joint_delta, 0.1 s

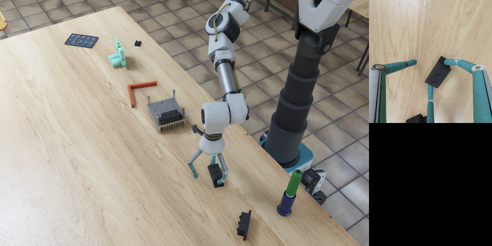R joints 54 -5 -82 60 54 -81 -95, 561 141 27, 0 0 -100, -94 33 1, 81, tips 0 -47 199, 40 23 199, -40 23 199. Torso joints 483. Base. Camera 1092 786 1141, -38 -58 -72, -84 54 1

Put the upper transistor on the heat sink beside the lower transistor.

R499500500502499499502472t500512499i485491498m515491498 B500500500
